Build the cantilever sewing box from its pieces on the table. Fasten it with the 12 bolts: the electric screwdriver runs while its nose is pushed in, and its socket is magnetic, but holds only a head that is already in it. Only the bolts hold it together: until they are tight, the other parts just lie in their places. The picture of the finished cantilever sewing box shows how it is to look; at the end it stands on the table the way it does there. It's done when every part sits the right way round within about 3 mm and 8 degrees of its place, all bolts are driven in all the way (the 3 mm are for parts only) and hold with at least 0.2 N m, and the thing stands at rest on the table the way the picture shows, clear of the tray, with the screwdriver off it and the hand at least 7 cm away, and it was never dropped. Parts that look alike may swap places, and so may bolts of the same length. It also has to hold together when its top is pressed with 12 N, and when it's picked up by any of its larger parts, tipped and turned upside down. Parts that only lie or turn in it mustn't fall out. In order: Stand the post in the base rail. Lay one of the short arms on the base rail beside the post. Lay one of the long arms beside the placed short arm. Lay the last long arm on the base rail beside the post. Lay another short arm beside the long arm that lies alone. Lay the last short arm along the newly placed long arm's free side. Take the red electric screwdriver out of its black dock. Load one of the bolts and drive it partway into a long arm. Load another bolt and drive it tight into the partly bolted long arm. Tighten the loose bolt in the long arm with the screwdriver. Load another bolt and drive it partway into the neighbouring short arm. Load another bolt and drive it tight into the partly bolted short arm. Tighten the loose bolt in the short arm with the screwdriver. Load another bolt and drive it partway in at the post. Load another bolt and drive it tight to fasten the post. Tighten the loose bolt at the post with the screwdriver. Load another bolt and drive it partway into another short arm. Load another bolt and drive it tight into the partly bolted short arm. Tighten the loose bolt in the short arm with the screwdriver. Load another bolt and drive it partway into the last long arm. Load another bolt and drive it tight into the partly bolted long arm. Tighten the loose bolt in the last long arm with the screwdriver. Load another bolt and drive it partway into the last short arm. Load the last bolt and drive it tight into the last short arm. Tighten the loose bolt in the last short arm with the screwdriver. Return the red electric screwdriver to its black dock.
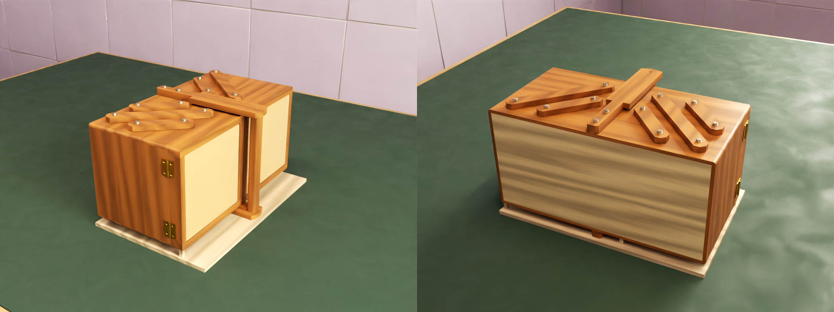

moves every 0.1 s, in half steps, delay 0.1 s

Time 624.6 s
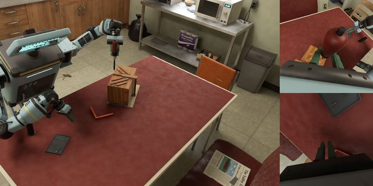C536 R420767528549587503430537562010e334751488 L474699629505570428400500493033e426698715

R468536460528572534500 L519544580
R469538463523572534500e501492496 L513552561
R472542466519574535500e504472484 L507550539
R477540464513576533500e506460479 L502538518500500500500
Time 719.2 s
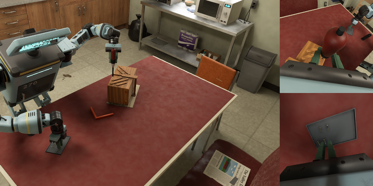C536 R405790497500600499525501597011e330729478 L471714627505569428400500493033e416696720

R499504497501496498500 L506504500
R499506497 L504504501
R499506497500498500500 L501504503
R501506498500498500500 L499504502
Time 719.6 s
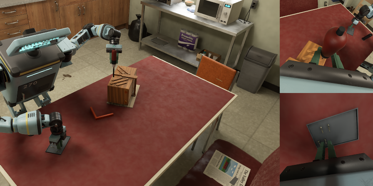C536 R405791496500600500523500597011e330730478 L473715627505569428400500493033e417696720

L497502501
R500504500 L497502501
L500500500
R499504502 L502500501
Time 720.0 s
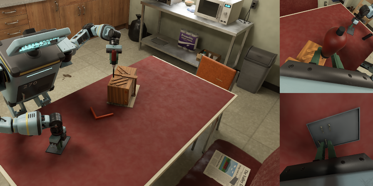C536 R405792496501600500522500598011e330730478 L473716628505569428400500493033e416696720

hold
L499498504
R500502500
L497498501
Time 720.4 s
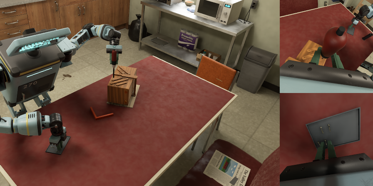C536 R405792496501600500522500598011e330730478 L473716628505569428400500493033e416696720

R500502500 L498500499
R500502500 L499500497
R500504500 L501498496
L501498496
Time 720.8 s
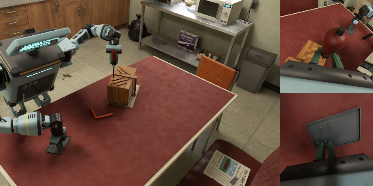C536 R405793496501600500522500598011e330731478 L472716628505569428400500493033e416696720

R500504500 L503498499
L502498501
R498504499 L499500502
hold
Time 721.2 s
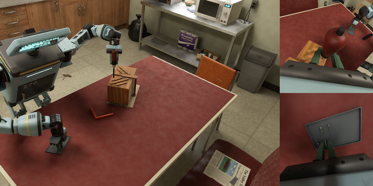C536 R405794496501600500522500598011e330731478 L473716627505569428400500493033e417696720

R500504500 L499500502
L499500502
hold
hold
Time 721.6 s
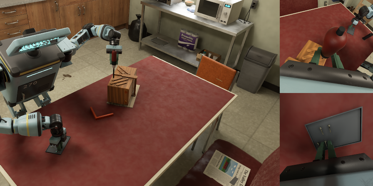C536 R405794496501600500522500598011e330731478 L473717628505569428400500493033e416696720

hold
hold
hold
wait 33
R500502500500500500489 L499500502
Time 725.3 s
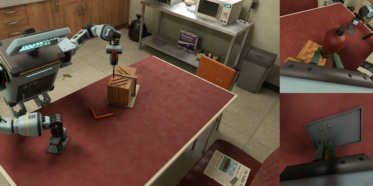C536 R405794496500600500522500598011e330731478 L473717628505569428400500493033e416696720

L499504502
L501506503
L502506501
L502504501
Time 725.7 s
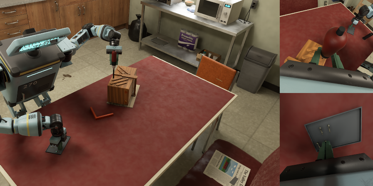C536 R405794496500600500522500598001e330731478 L473718628505569428400500493033e416696720

L500504500
R499498497 L497504501
R500486500 L497504501
R505470504500490496500 L497504501
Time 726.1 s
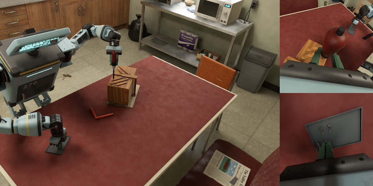C536 R405794496500600500522500598002e330731478 L473719628506569428400500492033e416696721

R512456509500468487500 L499504502
R519452518498446478500 L502504501
R529458530494432470500e485482490 L501504498
R538464540490426469500 L501504496
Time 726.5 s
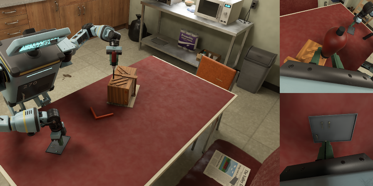C536 R408784499513599500493501600002e328728477 L473719628505569428400500493033e415696721

R543468546487426467500
R544470549481428465500 L499504497
R544472553477428466500
R547472556472430466500e514492503 L496504500
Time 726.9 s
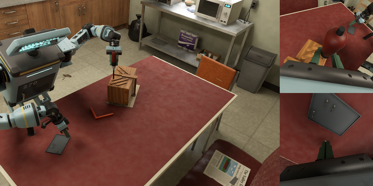C536 R417777509537593502443521580002e327727476 L473719628506569428400500492033e416696721

R549474557468434466500
R550474560464434465500 L497504501
R548474559460436464500 L501504498
R546474560456440464500 L501506496
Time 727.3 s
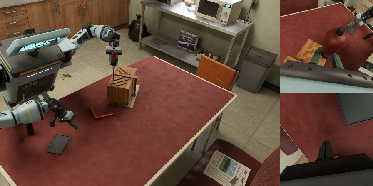C536 R428772522558581504422554533002e331725477 L472719628506569428400501492033e415696721

R546476560451444465500e535490515 L499508497
R547476563450448464500 L499510497
R545474562445450464500
R545472557443454464500 L501508498
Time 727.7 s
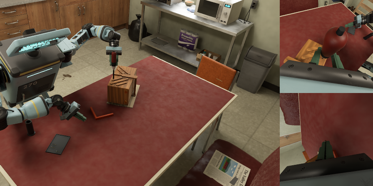C536 R437767534574567505434574484002e338724480 L473719628506569428400501492033e415696721

R545472556441458463500
R543472555437462463500 L500508500
R542468552435466463500
R542464548433470462500e545478534
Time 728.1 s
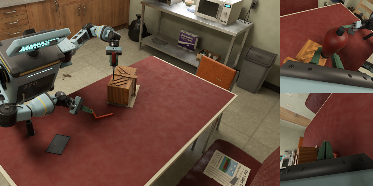C536 R447760548590544505473565429002e347722486 L473719628506568427400500492033e415697721

R539460545431474463500
R533454542432478464500
R524454533435484467500
R518456522447490471500
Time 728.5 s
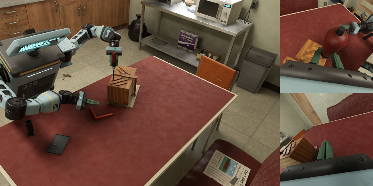C536 R455750558598520507502523403002e357717494 L473720628506568427400500492033e415697721

R509464510468496484500 L501508498
R503474503486498492500 L501510498
R502488501
R501498498498500499500 L500508500
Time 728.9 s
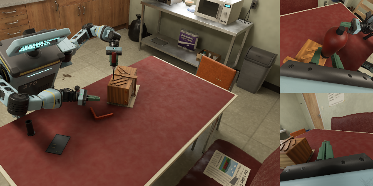C536 R457743560599510507507500400002e360711497 L473720628506569428400500492033e415696721

L500502500
L498500499
R502500501
hold
